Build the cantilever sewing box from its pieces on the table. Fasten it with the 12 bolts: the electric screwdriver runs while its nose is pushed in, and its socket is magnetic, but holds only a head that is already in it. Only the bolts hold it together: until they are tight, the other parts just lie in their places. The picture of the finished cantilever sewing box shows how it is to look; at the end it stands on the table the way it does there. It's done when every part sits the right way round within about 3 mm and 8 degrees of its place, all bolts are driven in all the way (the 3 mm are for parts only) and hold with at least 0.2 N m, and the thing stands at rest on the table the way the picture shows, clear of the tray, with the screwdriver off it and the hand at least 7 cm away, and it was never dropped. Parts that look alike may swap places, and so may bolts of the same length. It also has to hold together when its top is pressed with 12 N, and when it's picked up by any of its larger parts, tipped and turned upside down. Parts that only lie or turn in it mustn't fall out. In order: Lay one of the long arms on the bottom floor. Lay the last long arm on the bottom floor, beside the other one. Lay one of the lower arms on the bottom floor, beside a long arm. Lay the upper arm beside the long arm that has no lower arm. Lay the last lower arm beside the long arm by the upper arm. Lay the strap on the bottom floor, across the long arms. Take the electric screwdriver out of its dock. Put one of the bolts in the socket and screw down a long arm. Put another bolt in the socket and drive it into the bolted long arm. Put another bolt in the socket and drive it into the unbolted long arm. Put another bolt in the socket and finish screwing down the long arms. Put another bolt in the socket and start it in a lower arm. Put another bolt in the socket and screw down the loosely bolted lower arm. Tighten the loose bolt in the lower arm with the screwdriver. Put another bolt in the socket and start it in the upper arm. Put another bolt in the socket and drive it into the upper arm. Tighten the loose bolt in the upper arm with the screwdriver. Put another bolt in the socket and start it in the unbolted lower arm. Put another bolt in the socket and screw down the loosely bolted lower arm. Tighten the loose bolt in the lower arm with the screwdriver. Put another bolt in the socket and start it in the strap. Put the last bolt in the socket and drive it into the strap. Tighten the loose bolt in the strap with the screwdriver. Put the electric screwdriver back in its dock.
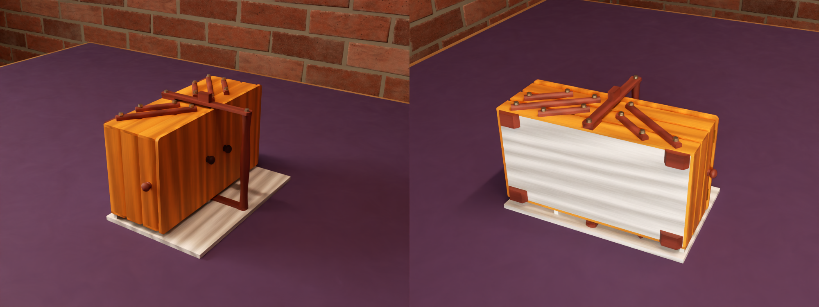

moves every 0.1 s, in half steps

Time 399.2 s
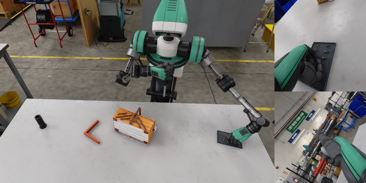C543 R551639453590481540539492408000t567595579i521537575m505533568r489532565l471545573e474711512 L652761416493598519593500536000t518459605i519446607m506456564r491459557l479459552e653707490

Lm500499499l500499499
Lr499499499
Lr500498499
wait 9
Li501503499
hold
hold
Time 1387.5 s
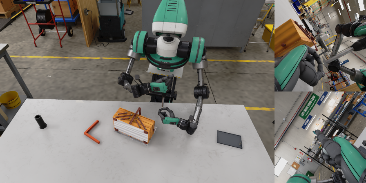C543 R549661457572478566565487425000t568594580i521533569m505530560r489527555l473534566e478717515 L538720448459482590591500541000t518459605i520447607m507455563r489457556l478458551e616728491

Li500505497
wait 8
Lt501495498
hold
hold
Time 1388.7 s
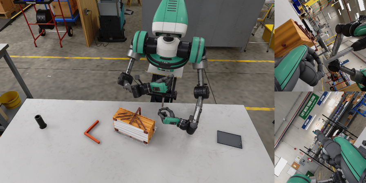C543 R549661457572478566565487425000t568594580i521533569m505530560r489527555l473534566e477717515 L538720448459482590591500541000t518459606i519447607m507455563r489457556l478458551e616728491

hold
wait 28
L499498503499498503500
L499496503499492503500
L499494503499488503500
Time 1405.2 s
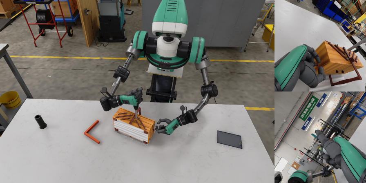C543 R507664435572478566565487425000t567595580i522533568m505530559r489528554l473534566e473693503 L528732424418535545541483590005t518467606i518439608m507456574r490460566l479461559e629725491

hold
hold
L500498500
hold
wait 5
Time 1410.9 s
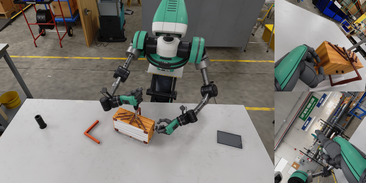C543 R507664435572478566565487425000t567595580i522533568m505530559r489528554l473534566e473693503 L528732423418535545541483590005t518467606i518439608m507456574r490460566l479461559e629725491

hold
hold
R501500502
hold
hold
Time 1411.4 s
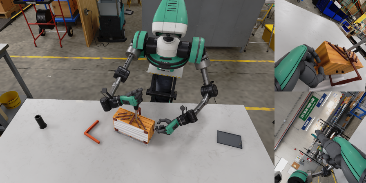C543 R507665435572478566565487425000t567595580i522533568m505530559r489528554l473534566e473694503 L528732423418535545541483590005t518467606i518439608m507456574r490460566l479461559e629725491

hold
hold
hold
hold
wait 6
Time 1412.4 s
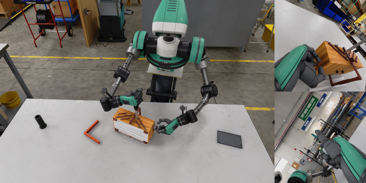C543 R507665435572478566565487425000t567595580i522533568m505530559r489528554l473534566e473694503 L528732423418535545541483590005t518467606i518439608m507456574r490460566l479461559e629725491

hold
hold
hold
hold
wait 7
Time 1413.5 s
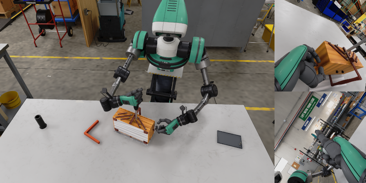C543 R507665435572478566565487425000t567595580i522533568m505530559r489528554l473534566e473694503 L528732423418535545541483590005t518467606i518439608m507456574r490460566l479461559e629725491

hold
hold
hold
hold
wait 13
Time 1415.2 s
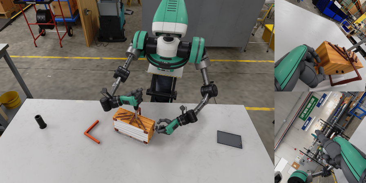C543 R507665435572478566565487425000t567595580i522533568m505530559r489528554l473534566e473694503 L528732423418535545541483590005t518467606i518439608m507456574r490460566l479461559e629725491

hold
hold
hold
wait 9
R498502501
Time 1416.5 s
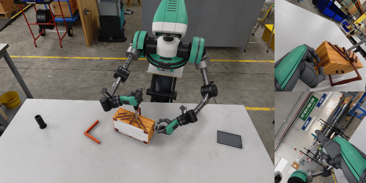C543 R507665435572478566565487425000t567595580i522533568m505530559r489528554l473534566e473694503 L528732423418535545541483590005t518467606i518439608m507456574r490460566l479461559e629725491

R498506501
R498504501
hold
R501498502
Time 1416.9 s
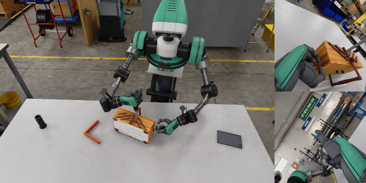C543 R507666435572478566565487425000t567595580i522533568m505530559r489528554l473534566e473693503 L528732423418535545541483590005t518467606i518439608m507456574r490460566l479461559e629725491

R501500502
R501500502
hold
hold
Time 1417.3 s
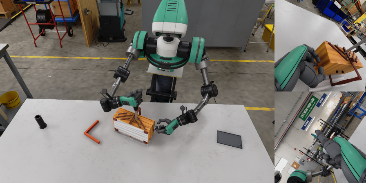C543 R507666435572478566565487425000t567595580i522533568m505530559r489528554l473534566e473694503 L528732423418535545541483590005t518467606i518439608m507456574r490460566l479461559e629725491

R501498502
hold
hold
hold
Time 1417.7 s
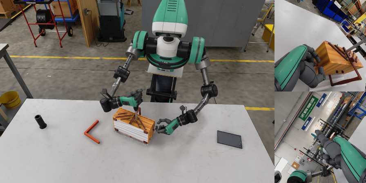C543 R507666435572478566565487425000t567595580i522533568m505530559r489528554l473534566e473694503 L528732423418535545541483590005t518467606i518439608m507456574r490460566l479461559e629725491

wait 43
R501502502
hold
R501502502
R501500502
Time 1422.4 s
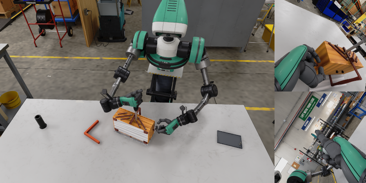C543 R507667435572478566565487425000t567595580i522533568m505530559r489528554l473534566e473694503 L528732423418535545541483590005t518467606i518439608m507456574r490460566l479461559e629725491

R501500502
R501500502
hold
R501500502
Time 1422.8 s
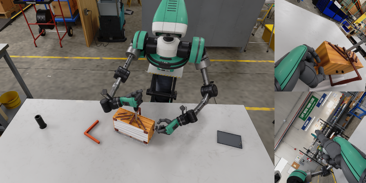C543 R507667435572478566565487425000t567595580i522533568m505530559r489528554l473534566e473694503 L528732423418535545541483590005t518467606i518439608m507456574r490460566l479461559e629725491

R501500502
hold
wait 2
R500500500
hold
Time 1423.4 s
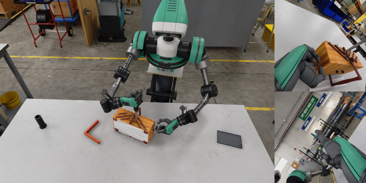C543 R507667435572478566565487425000t567595580i522533568m505530559r489528554l473534566e474694503 L528732424418535545541483590005t518467606i518439608m507456574r490460566l479461559e629725491

hold
hold
hold
hold
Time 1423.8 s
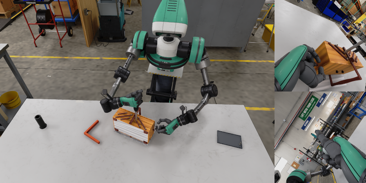C543 R507667435572478566565487425000t567595580i522533568m505530559r489528554l473534566e474694503 L528732424418535545541483590005t518467606i518439608m507456574r490460566l479461559e629725491

hold
hold
hold
hold
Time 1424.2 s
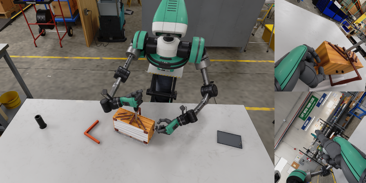C543 R507667435572478566565487425000t567595580i522533568m505530559r489528554l473534566e474694503 L528732424418535545541483590005t518467606i518439608m507456574r490460566l479461559e629725491

hold
hold
hold
hold
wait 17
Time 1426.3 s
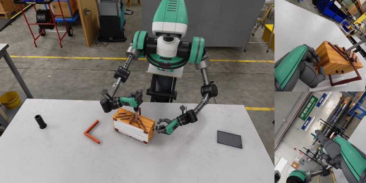C543 R507667435572478566565487425000t567595580i522533568m505530559r489528554l473534566e474694503 L528732424418535545541483590005t518467606i518439608m507456574r490460566l479461559e629725491

hold
hold
hold
hold
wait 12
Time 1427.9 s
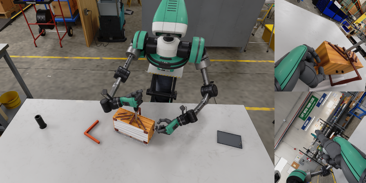C543 R507667435572478566565487425000t567595580i522533568m505530559r489528554l473534566e474694503 L528732424418535545541483590005t518467606i518439608m507456574r490460566l479461559e629725491

R500502500
R501504502
R501508502
R500510500
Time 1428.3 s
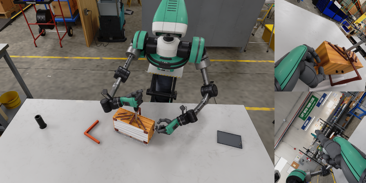C543 R508668436572479566565486425000t567595580i522533568m505530559r489528554l473534566e473694503 L528732424418535545541483590005t518467606i518439608m507456574r490460566l479461559e629725491

hold
hold
R499506498
R499508498
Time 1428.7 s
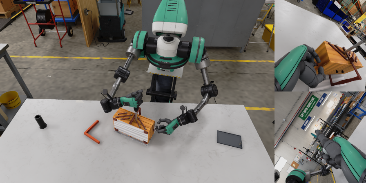C543 R508668436572479566565486425000t568594580i522533568m505530559r489528554l473534566e474694503 L528732424418535545541483590005t518467606i518439608m507456574r490460566l479461559e629725491

hold
hold
R499508498
hold
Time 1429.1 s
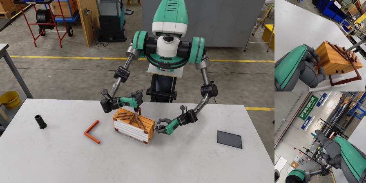C543 R508668436572479566565486425000t568594580i522533568m505530559r489528554l473534566e474695503 L528732424418535545541483590005t518467606i518439608m507456574r490460566l479461559e629725491

hold
hold
hold
hold
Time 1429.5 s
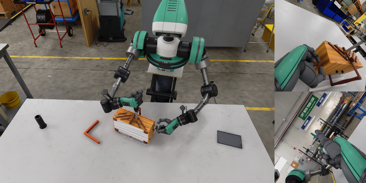C543 R508669436572480566565486425000t568594580i522533568m505530559r489528554l473534566e474695503 L528732424418535545541483590005t518467606i518439608m507456574r490460566l479461559e629725491

hold
hold
hold
hold
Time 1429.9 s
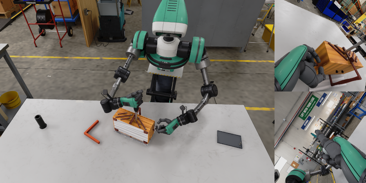C543 R508669436572479566565486425000t568594580i522533568m505530559r489528554l473534566e474695503 L528732424418535545541483590005t518467606i518439608m507456574r490460566l479461559e629725491

hold
hold
hold
hold
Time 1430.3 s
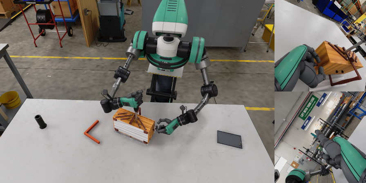C543 R508669436572479566565486425000t568594580i522533568m505530559r489528554l473534566e474695503 L528732424418535545541483590005t518467606i518439608m507456574r490460566l479461559e629725491

hold
hold
hold
hold
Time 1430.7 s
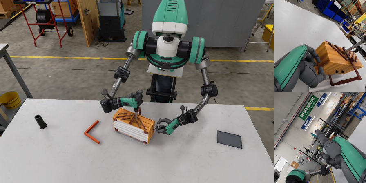C543 R508669436572479566565486425000t568594580i522533568m505530559r489528554l473534566e474695503 L528732424418535545541483590005t518467606i518439608m507456574r490460566l479461559e629725491

hold
hold
hold
hold
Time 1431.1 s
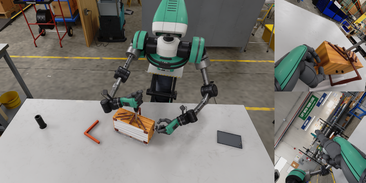C543 R508669436572479566565486425000t568594580i522533568m505530559r489528554l473534566e474695503 L528732424418535545541483590005t518467606i518439608m507456574r490460566l479461559e629725491

hold
hold
hold
hold
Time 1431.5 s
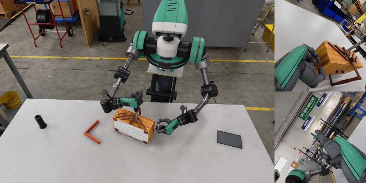C543 R508669436572479566565486425000t568594580i522533568m505530559r489528554l473534566e474695503 L528732424418535545541483590005t518467606i518439608m507456574r490460566l479461559e629725491

hold
hold
hold
hold
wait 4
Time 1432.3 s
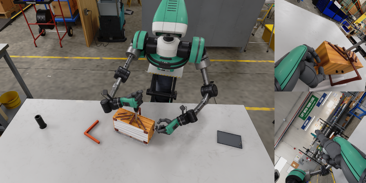C543 R508669436572479566565486425000t568594580i522533568m505530559r489528554l473534566e474695503 L528732424418535545541483590005t518467606i518439608m507456574r490460566l479461559e629725491

hold
hold
hold
hold
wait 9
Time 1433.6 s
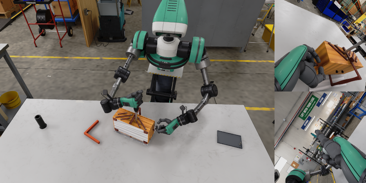C543 R508669436572479566565486425000t568594580i522533568m505530559r489528554l473534566e474695503 L528732424418535545541483590005t518467606i518439608m507456574r490460566l479461559e629725491

hold
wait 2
R499506498
R499508498
hold
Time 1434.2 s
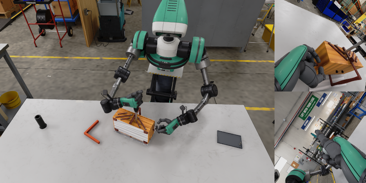C543 R508669436572479566565486425000t568594580i522533568m505530559r489528554l473534566e474695503 L528732424418535545541483590005t518467606i518439608m507456574r490460566l479461559e629725491

R499508498
hold
hold
hold
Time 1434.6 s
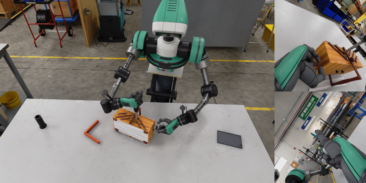C543 R508669436572479566565486425000t568594580i522533568m505530559r489528554l473534566e474695503 L528732424418535545541483590005t518467606i518439608m507456574r490460566l479461559e629725491

hold
hold
R499508498
hold
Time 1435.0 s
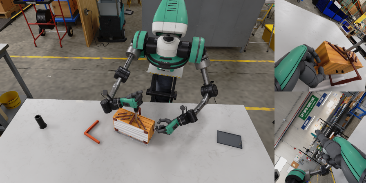C543 R507669436572479567565486426000t568595579i522533567m505530559r489528554l473534566e474695503 L528732424418535545541483590005t518467606i518439608m507456574r490460566l479461559e629725491

Rr500502496
hold
hold
hold
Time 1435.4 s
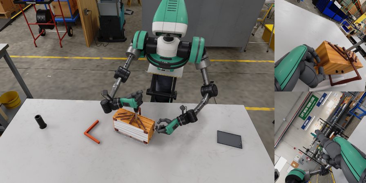C543 R508670436572480567565486425000t568594579i522533567m505530559r489528554l473534566e474695503 L528732424418535545541483590005t518467606i518439608m507456574r490460566l479461559e629725491

R499508498
hold
hold
hold
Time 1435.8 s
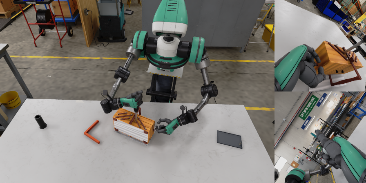C543 R508670436572480567565486425000t568594579i522533567m505530559r489528554l473534566e474695503 L528732424418535545541483590005t518467606i518439608m507456574r490460566l479461559e629725491

hold
hold
hold
hold
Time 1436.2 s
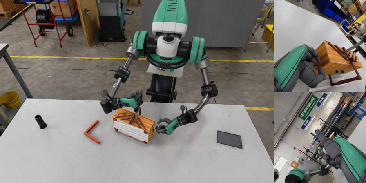C543 R508670436572480567565486425000t568594579i522533567m505530559r489528554l473534566e474695503 L528732424418535545541483590005t518467606i518439608m507456574r490460566l479461559e629725491

hold
hold
hold
hold
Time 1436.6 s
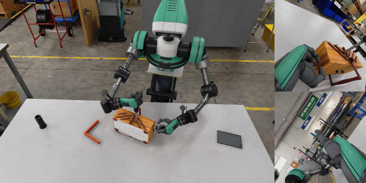C543 R508670436572480567565486425000t568594579i522533567m505530559r489528554l473534566e474695503 L528732424418535545541483590005t518467606i518439608m507456574r490460566l479461559e629725491

hold
hold
hold
hold
